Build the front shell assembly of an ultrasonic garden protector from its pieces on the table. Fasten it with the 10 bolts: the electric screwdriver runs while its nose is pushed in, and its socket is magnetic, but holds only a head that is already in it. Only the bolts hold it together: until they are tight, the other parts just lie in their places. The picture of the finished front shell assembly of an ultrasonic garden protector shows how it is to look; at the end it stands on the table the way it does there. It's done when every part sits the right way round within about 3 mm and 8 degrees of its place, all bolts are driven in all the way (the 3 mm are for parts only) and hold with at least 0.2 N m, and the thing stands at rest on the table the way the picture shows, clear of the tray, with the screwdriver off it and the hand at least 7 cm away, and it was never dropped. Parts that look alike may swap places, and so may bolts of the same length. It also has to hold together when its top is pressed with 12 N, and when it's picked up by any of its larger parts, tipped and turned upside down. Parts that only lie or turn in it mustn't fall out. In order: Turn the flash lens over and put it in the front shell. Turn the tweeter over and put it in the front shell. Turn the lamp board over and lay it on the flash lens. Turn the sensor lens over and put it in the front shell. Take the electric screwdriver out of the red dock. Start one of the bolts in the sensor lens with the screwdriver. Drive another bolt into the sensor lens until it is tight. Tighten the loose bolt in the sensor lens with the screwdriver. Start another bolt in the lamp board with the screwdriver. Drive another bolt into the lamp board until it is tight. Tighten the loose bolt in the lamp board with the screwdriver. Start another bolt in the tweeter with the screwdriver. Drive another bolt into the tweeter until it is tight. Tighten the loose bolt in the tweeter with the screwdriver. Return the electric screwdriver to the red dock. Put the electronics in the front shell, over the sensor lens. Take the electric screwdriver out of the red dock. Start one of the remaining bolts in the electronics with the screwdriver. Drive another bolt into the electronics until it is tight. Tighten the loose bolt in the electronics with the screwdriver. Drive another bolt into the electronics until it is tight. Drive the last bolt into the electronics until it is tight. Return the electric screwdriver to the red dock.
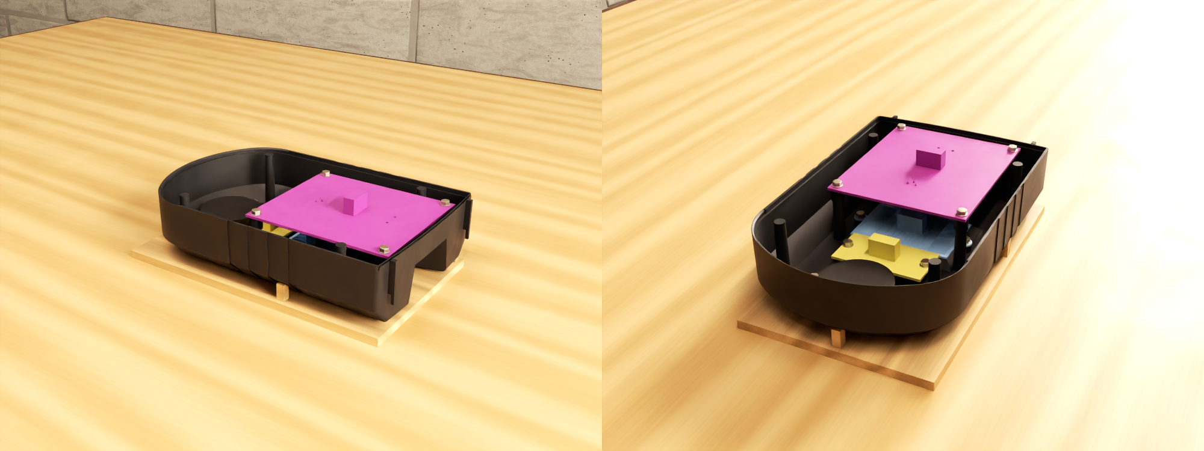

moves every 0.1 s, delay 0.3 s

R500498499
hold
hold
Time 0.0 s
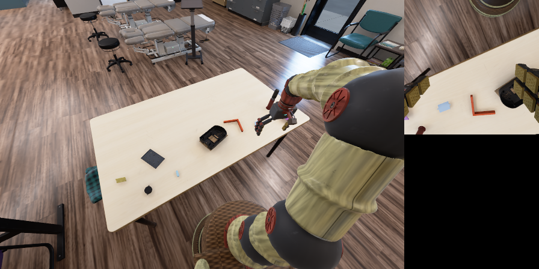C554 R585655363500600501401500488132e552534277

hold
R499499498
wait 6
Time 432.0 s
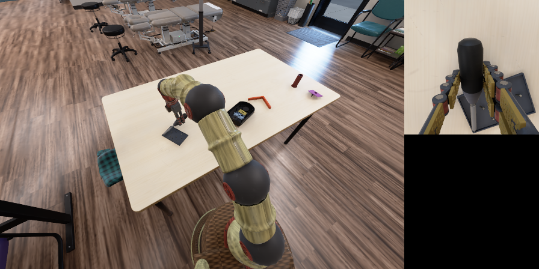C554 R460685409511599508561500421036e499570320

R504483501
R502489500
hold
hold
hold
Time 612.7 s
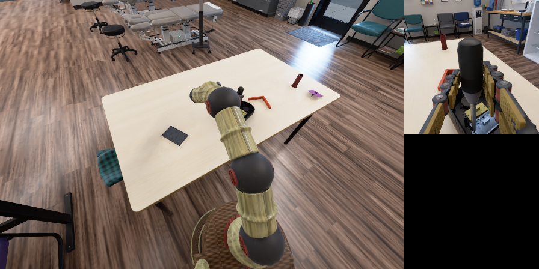C554 R556655435596520522522500402036e514583335

hold
hold
hold
hold
hold
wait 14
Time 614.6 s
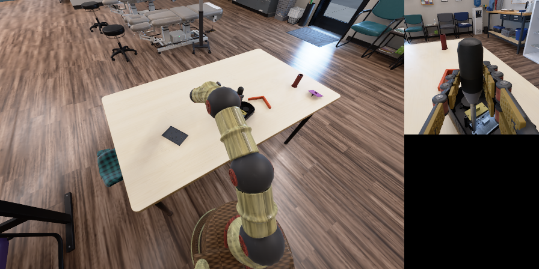C554 R556655435596520522522500402036e514583335

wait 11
R501495499
R502492499
R503489496
R506490492
R509492487
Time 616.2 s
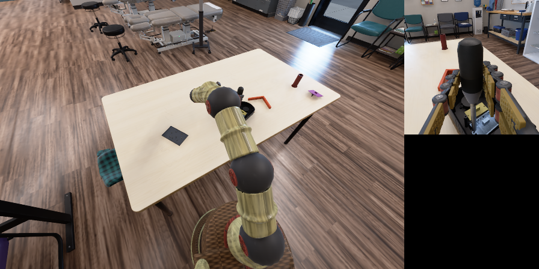C554 R556655434596520522522500402036e514583335

R512496484
R511498485
R508501488
R504503493
R502505497
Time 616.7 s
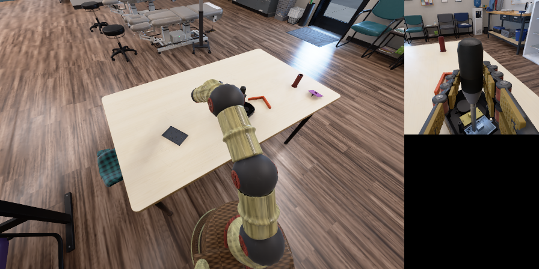C554 R559652430596520522522500403036e516578332

R501503500
R502501501
hold
R503498500
hold
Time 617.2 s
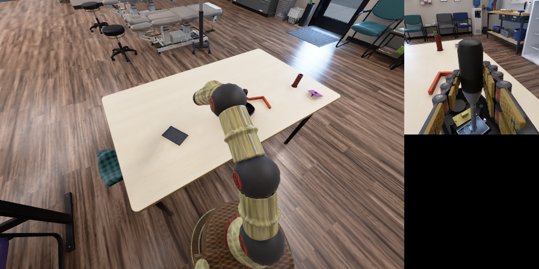C554 R561654428596520522522500402036e517577332

hold
R501496499
R501493499
R501491499
R501491498
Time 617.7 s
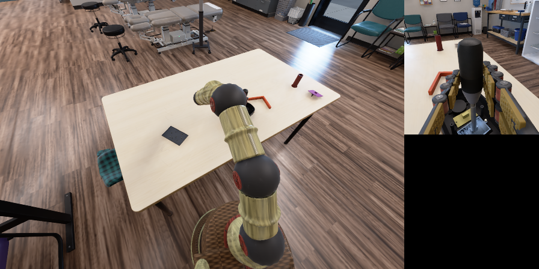C554 R562654428596520522522500402036e517577332

hold
R500496499
hold
hold
hold
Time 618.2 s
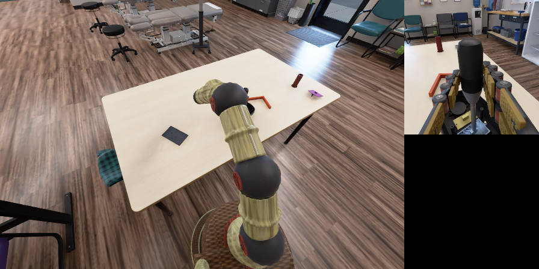C554 R562652428596520522522500402036e518576331

hold
hold
hold
hold
hold
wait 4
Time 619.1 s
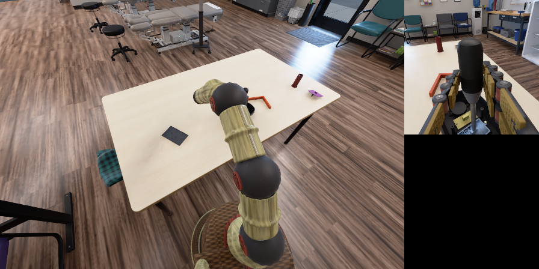C554 R561652428596520522522500402036e517576331

hold
hold
hold
hold
hold
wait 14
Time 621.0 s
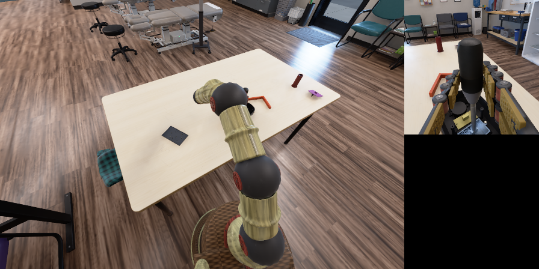C554 R561652428596520522522500402036e517576331

hold
hold
hold
hold
hold
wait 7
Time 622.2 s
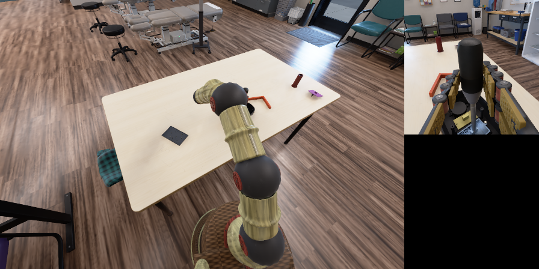C554 R561652428596520522522500402036e517576331

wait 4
R500497501
R498497503
R494498507
R491499510
R491499512
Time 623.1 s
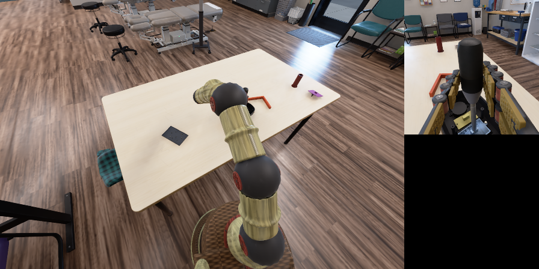C554 R561652429596520522522500402036e517576331

R492500510
R495502506
R498504503
R501505500
R501504499
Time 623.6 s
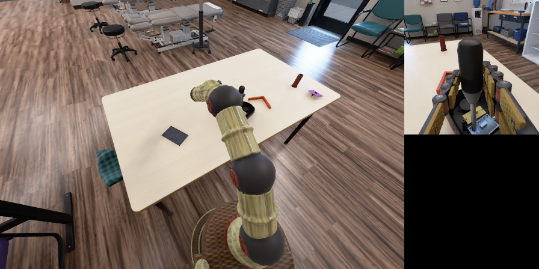C554 R557653434596520521522500402036e515580334

R501501499
hold
hold
hold
hold
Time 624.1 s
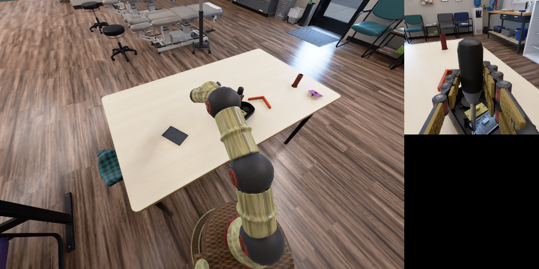C554 R556655434596520522522500402036e514583335

R501498499
hold
hold
hold
hold
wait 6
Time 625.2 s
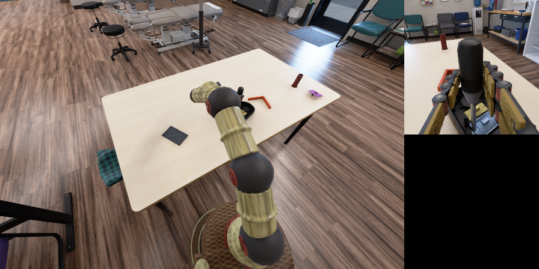C554 R556655434596520522522500402036e514583335

hold
hold
hold
hold
hold
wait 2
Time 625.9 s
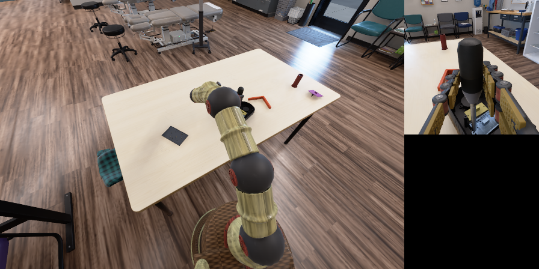C554 R556655434596520522522500402036e514583335

hold
hold
hold
hold
hold
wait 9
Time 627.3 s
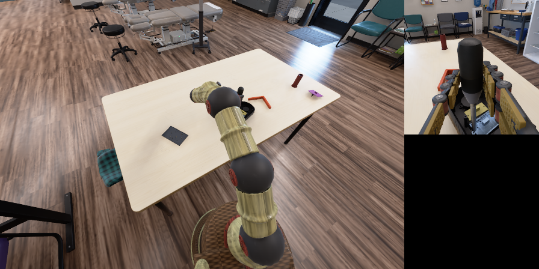C554 R556655434596520522522500402036e514583335

hold
hold
hold
hold
hold
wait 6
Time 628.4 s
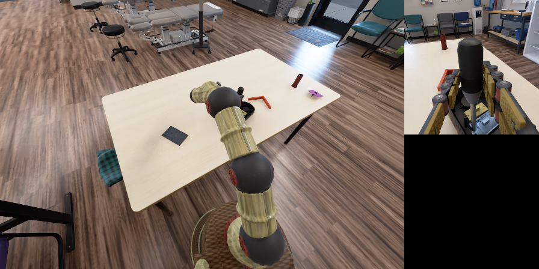C554 R556655434596520522522500402036e514583335

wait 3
R501496499
R501493499
R502491497
R505490494
R507491490
R510494486
R511497485
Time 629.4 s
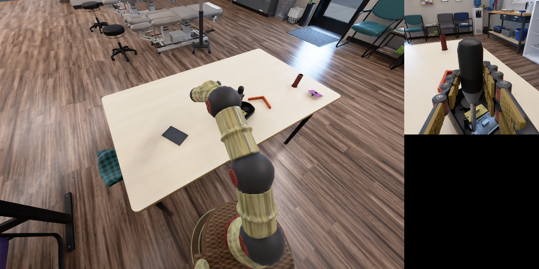C554 R556653434596520522522500402036e515582335

R510500487
R506501491
R503504495
R501504498
R502502500
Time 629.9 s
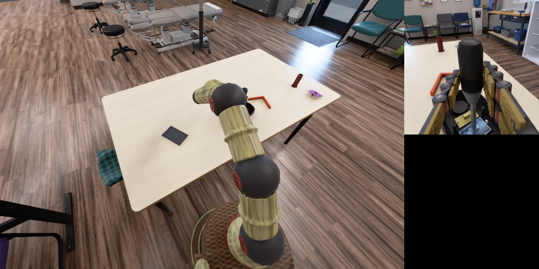C554 R561652428596520522522500403036e517577331

R502500500
R503498500
R502498501
hold
R501497500
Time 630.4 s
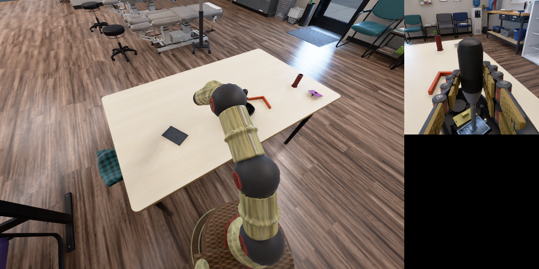C554 R561655428596520522522500402036e517577332

R501494498
R501492498
R501491498
R501492499
R501494499
